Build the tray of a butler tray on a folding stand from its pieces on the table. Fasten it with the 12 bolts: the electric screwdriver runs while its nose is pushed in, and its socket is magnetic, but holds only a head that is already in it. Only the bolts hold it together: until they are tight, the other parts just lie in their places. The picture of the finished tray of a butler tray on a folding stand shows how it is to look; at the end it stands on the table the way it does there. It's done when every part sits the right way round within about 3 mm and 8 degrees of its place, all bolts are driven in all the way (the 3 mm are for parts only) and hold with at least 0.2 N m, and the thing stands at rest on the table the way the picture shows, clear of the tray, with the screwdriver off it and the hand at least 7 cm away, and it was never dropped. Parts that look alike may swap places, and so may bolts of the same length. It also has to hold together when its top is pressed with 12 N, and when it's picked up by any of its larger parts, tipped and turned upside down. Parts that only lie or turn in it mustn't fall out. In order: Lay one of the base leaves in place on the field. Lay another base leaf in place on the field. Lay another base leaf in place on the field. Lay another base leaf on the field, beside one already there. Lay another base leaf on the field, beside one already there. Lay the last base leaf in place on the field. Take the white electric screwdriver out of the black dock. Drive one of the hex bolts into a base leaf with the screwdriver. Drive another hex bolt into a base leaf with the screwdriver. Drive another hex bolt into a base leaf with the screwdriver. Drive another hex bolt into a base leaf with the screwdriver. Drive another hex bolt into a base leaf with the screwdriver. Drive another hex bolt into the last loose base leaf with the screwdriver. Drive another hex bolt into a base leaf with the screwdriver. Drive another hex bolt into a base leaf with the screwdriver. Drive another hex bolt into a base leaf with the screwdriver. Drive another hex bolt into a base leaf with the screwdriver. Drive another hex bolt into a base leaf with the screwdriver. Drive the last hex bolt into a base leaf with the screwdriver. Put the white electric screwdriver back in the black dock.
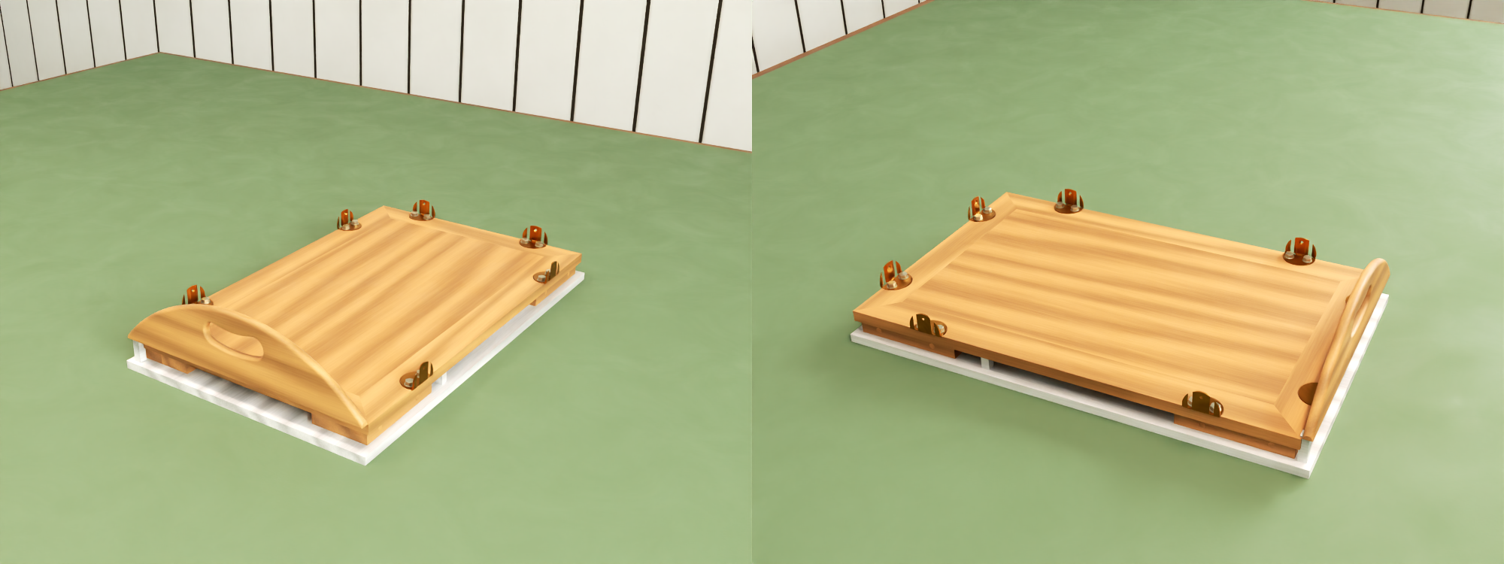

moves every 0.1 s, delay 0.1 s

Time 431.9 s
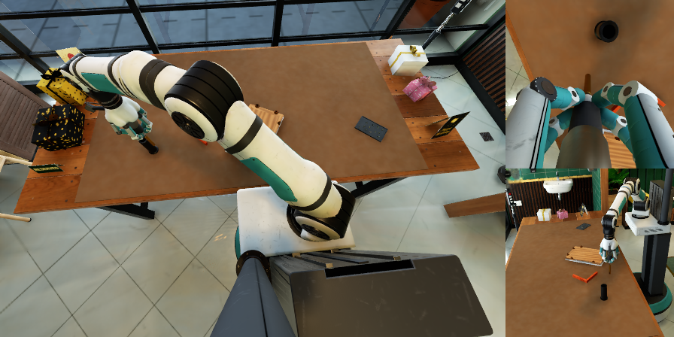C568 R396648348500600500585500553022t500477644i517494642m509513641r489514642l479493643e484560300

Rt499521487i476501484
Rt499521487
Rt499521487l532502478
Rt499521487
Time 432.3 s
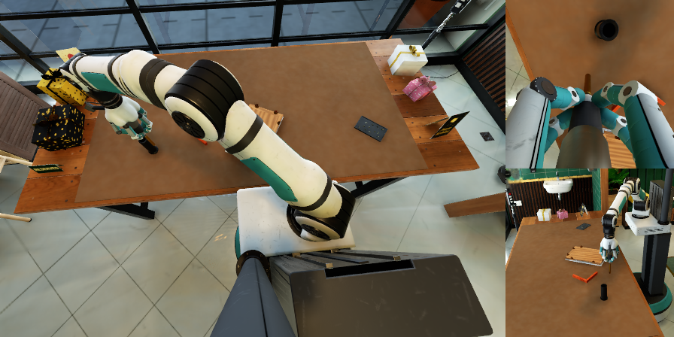C568 R396648348500600500585499553022t500477644i517494642m510513641r489514642l479493643e484560300

Rt499521487
Rt499521487l531502479
Rt499521487
Rt499521487
Rt499521487l532502478
Rt499521487
Rt499521487
Rt499521487l531502479
Rt499521487
Rt499521487
Rt499521487l532502478
Rt499521487
Rt499521487l532502479
Rt499521487l531502479
Rt499521487
Rt499521487l532502478
Rt499521487
Rt499521487r507481487
Rt499521487m491487489
Rt499521487
Rt499521487
Rt499521487
Rt499521487
Rt499521487
Rt499521487
Rt499521487
Rt499521487
Rt499521487i476501484
R503497499t499521487
R511493501500497500500t499521487
R523490503500494500500t499521487m491487490
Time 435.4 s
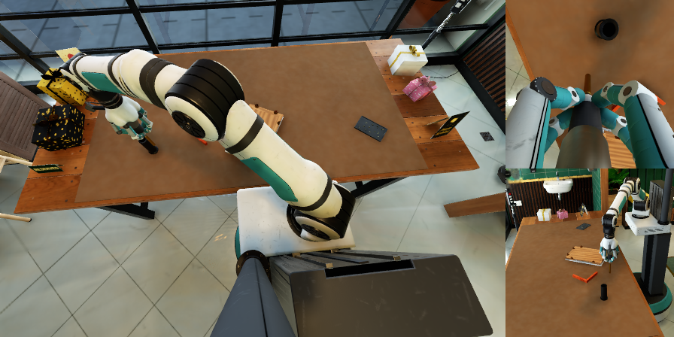C568 R398648348501600500584499555022t500477644i517494642m510513641r489514642l479493643e485558300

R537491506500489500500t499521487
R547495507500486500500t499521487
R551499508500484500500t498521487
R552502508500483500500t498521487
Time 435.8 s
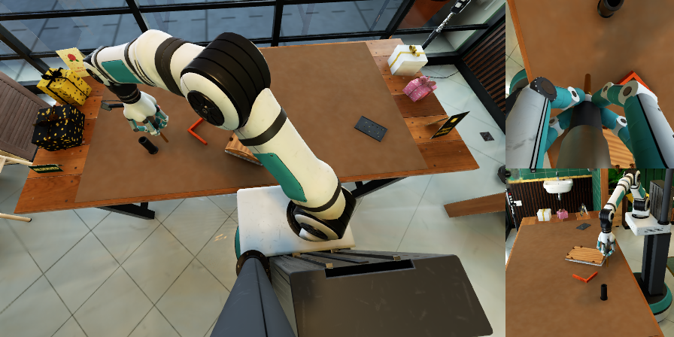C568 R416646352500600500571500570022t500477644i517494642m510513641r489514642l479493643e497547299

R552504507500484500500t498521487m492487490
R553503507500484500500t498521487
R554502506500484499500t498521487
R554501505500484499500t498521487
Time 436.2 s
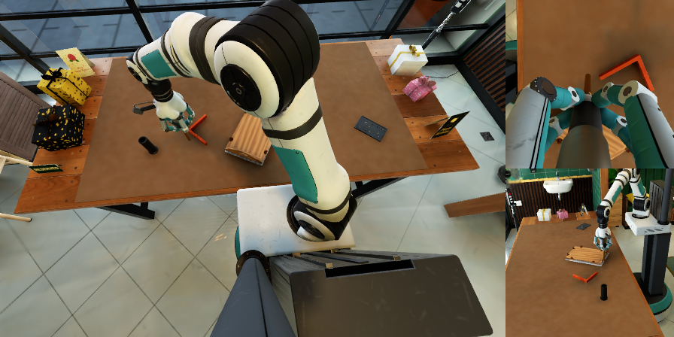C568 R439648355500600500552500586022t500477644i517493642m510513641r489514642l479493643e509538296

R552501506500484500500t498521487
R551501507500484500500t498521487
R552502506500483499500t498521487
R553502506501483499500t498521487
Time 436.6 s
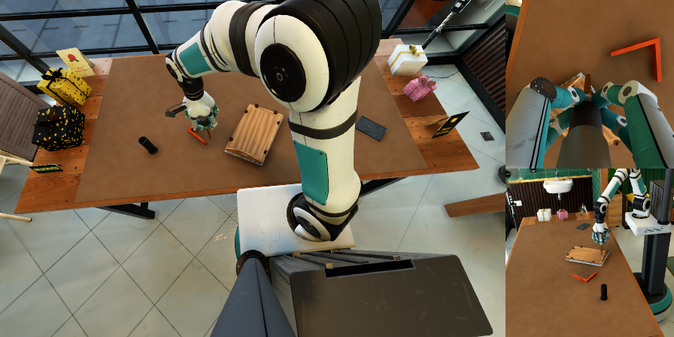C568 R462650358499600500529500596022t500477644i517493642m510513641r489514642l479493643e521533294

R553501507501484499500t498521487
R553500507500484499500t498521487
R553501507500484499500t498521487
R553502507500484499500t498522487i476500484
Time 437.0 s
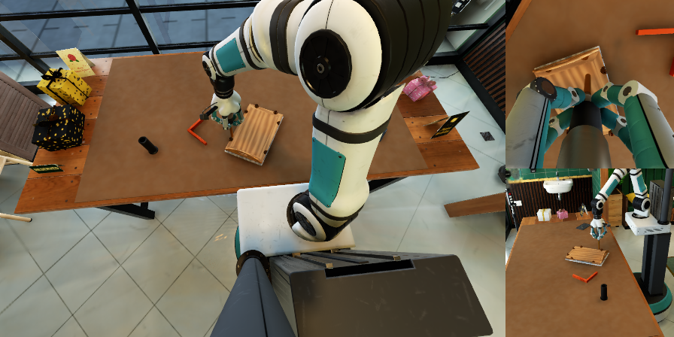C568 R485651361499600500504500600022t500477644i517493642m510513641r489514642l479493643e530530290

R553501506500484499500t498522487
R553501506500483499500t498521487
R552502507500483500500t498521487
R552504508500484500500t498521487i476501484
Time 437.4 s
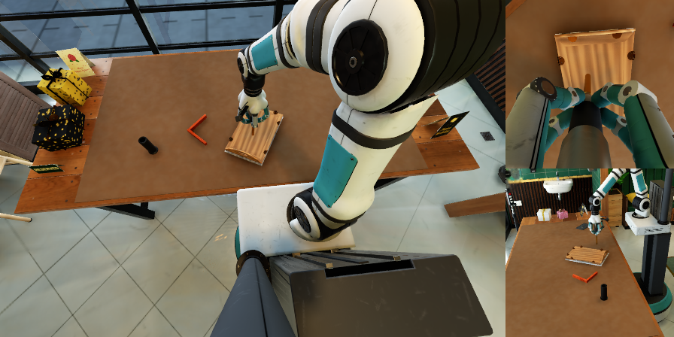C568 R507653364499600500479500598022t500477644i517493642m510513641r489513642l479493643e537528288

R553504509501484499500t498522487
R554504509501484499500t498522487l532502478
R553504508500484499500t498521487
R553504507500484499500t498521487
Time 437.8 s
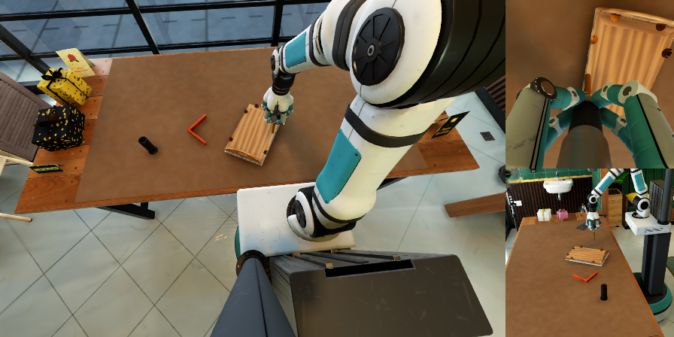C568 R530655368499600500456499590022t500477644i517493642m510513641r489513642l479493643e542528289

R552502507500483499500t498521487
R552500507500483499500t498522487
R553501507500484498500t498522487
R553503508501484498500t498521487
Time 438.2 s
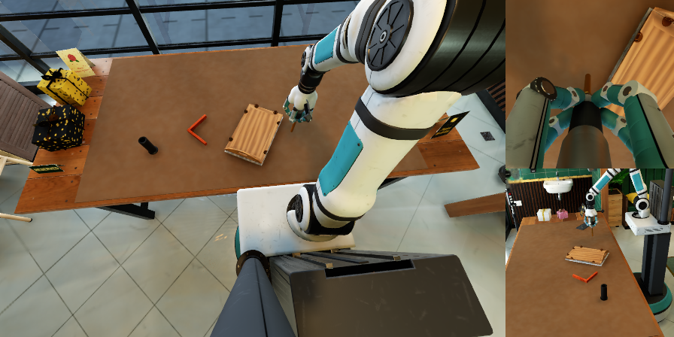C568 R555657371499600500433500574022t500477644i517493642m510513641r489513642l479492643e547529293

R552504508501484499500t498521487r508481487
R552505508500484499500t498522487
R553505507500483499500t498522486
R554505506500483499500t498522487
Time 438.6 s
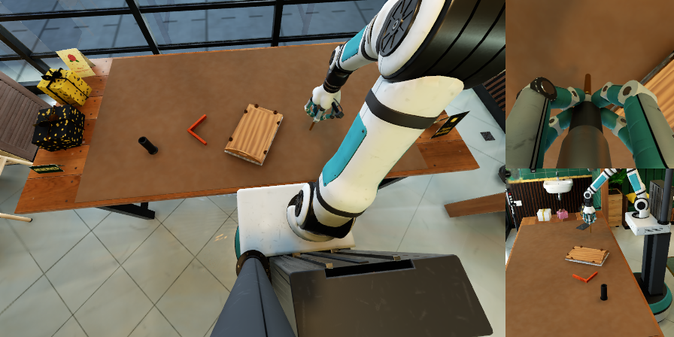C568 R578660374499600500416499554022t500477644i517493642m510513641r489513642l480492643e554532298

R554503505500484499500t498521487
R554502506500484499500t498521487l532503478
R555502507501484499500t498522487
R555502507501484499500t498522486
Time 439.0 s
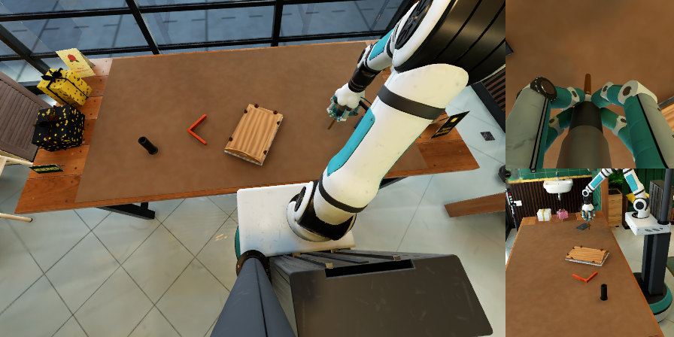C568 R602662377499600500405499533022t500478644i517493642m510513641r489513642l480492643e563536304

R552501507500483499500t498522486
R550502508500483499500t498522486
R550503508500484499500t498522487
R550504508500484498500t498521487
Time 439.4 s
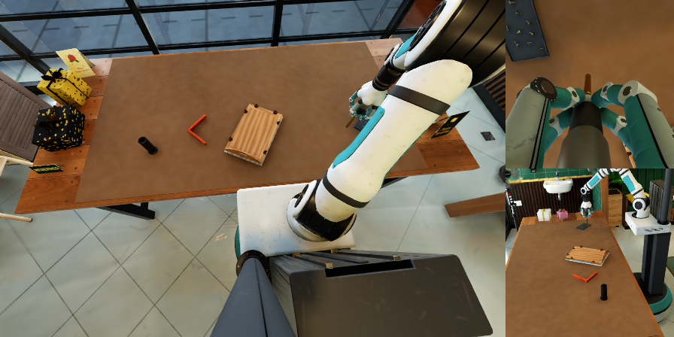C568 R621663380499600500401499511022t500478644i517493642m510513641r489513642l480492643e574543310

R551503508501484499500t498521487
R552502509501484499500t498522487
R552502507500484499500t498522486
R551503505500484499500t498522487
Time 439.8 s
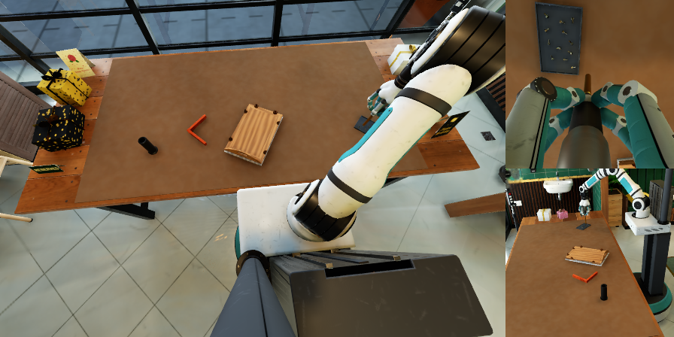C568 R644665383499600500401499486022t500478644i517493642m510513641r489513642l480492643e586553315

R551505504501484499500t498521487
R549507503501484499500t498521487
R542509504500486499500t498522487
R532510505500489499500t498522486
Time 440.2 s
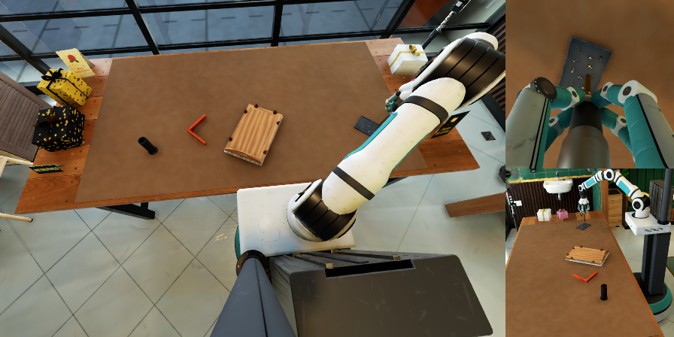C568 R665669385499600500407499463022t500478644i517493642m510513641r489513642l480492643e598568319

R520512504501494499500t498522487
R510513501501497499500t498521487
R504510500t498521487
R501507500t498522487
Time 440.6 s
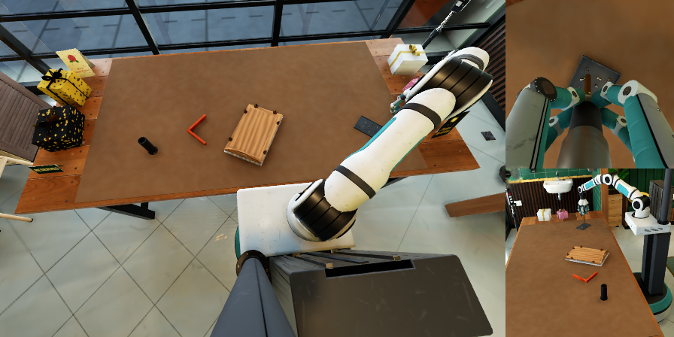C568 R671675387500600500410500457022t500478644i517493642m510513641r489513642l480492643e602575321

R500502500t498522487i476500484
R499500499t498522487
Rt498521487
Rt498521487l531503479
Rt498521487
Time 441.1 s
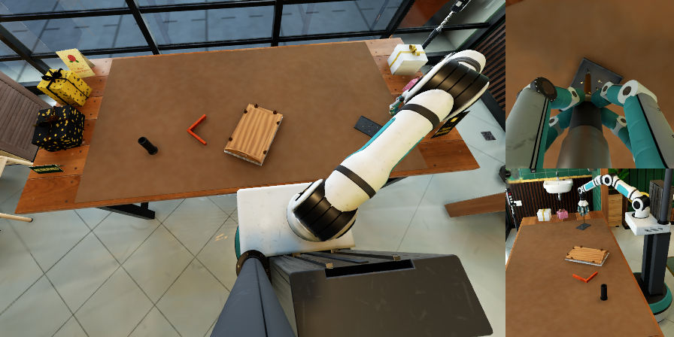C568 R672677387500600500410500457022t500478644i517493642m510513641r489513642l480492643e602576321

Rt498522487
Rt498522487l532503478
Rt498521487r509481487
Rt498521487
Rt498521487l531503479
Rt498521487
Rt498521487
Rt498521487l532504478
Rt498521487
Rt498521487
Rt498521487l531503479
Rt498521487
Rt498521487
Rt498521487
Rt498521487
Rt498521487
Rt498521487
Rt498521487i477501484
Rt498521487
Rt498521487
Rt498521487
Rt498521487
Rt498521487
Rt498521487
Rt498521487
Rt498521487
Rt498521487
Rt498521487
Rt497521487
Rt497521487
Rt497521487r509481486
Rt497521487
Rt497521487
Rt497521487
Rt497521487
Rt497521487
Rt497521487m492487489
R500501498t497521487
R501504496t497521487
R501505496t497521487
R500504498501500501500t497521487
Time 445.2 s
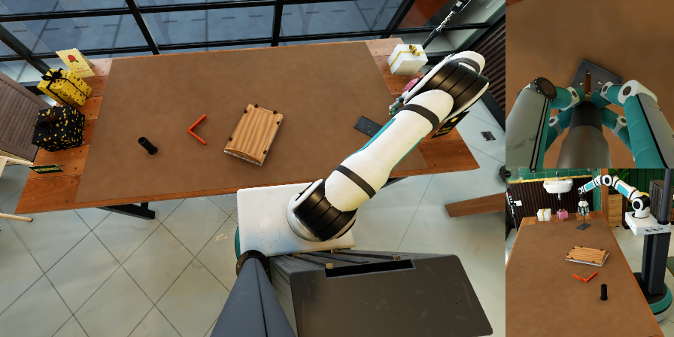C568 R672678386500600500410500457022t500478644i517493642m510513641r489513642l480492643e603577321

R499502499t497521487
R499501499t497521487
R499500499t497521487
R499500500t497521487
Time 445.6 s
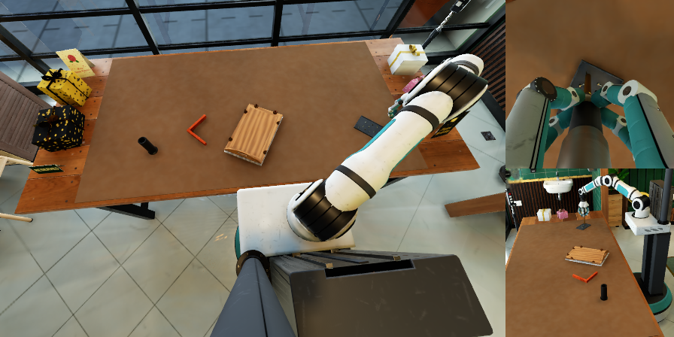C568 R672680386499600501410499457022t500478644i517493642m510513641r489513642l480492643e603578321

Rt497521487l531504478
Rt497521487
Rt497521487
Rt497521487l531504479
Rt497521487
Rt497521487
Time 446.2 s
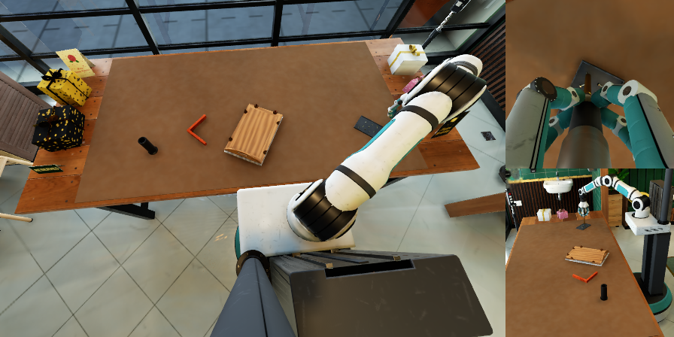C568 R672681386499600501410500457022t500478644i517493642m510513641r489513642l480492643e603578321

Rt497521487
Rt497521487
Rt497521487
Rt497521487
Rt497521487
R500499499500504500500t497521487
R502498500500510500500t497521487
R504498500500515499500t497521487
R505498500500516499500t497521487
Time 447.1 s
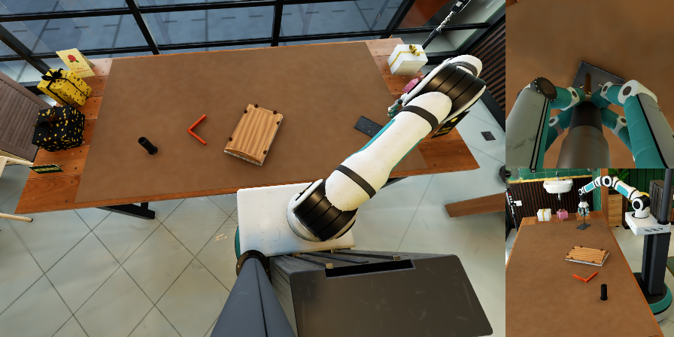C568 R673681386499600501406500467022t500478644i517493642m510513641r489513642l480493643e604579322

R506499500500513500500t497521487
R506499500500507500500t497521487
R505498500t497521487
R504498501t497521487m491487490
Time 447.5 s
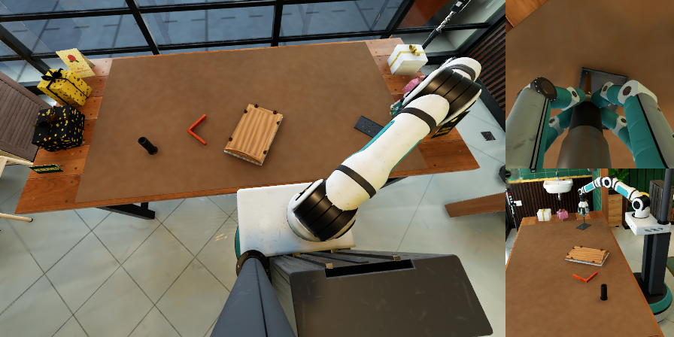C568 R676681387500600500402500482022t500478644i517493642m510513641r489513642l480493643e605582322

R503498501t497521487
Rt497521487
Rt497522487
R499496498t497522487
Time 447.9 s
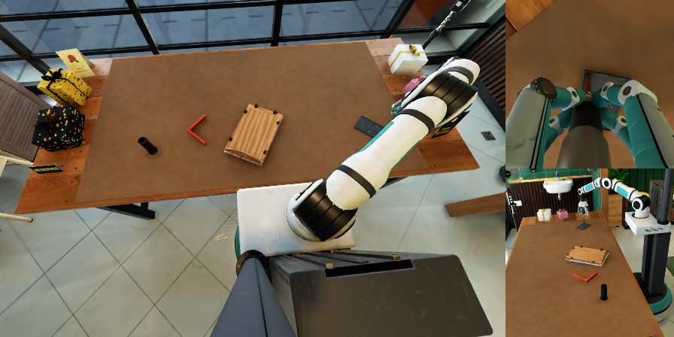C568 R677681387500600500402500482022t500478644i517493642m510513641r489513642l480493643e606584322

R498493498t497521487l531503479
R498490498t497521488
R495490502498499497500t497521487m491487489
R488494507492496491500t497521487
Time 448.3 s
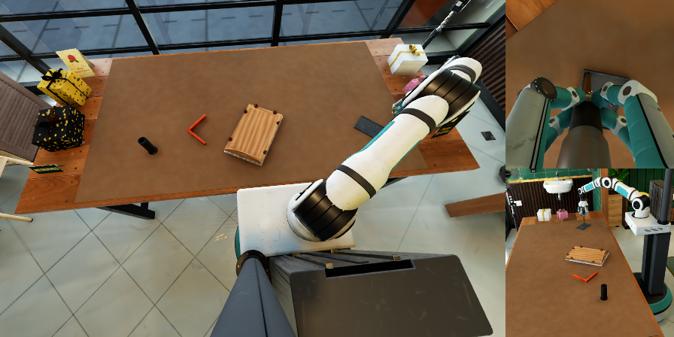C568 R676678387500600500402500481022t500478644i517493642m510513641r489513642l480492643e604581322

R482499511488494486500t497521487
R480502512487492484500t497521487l531504479
R479504510486491483500t497521487
R477505508486491483500t497521487
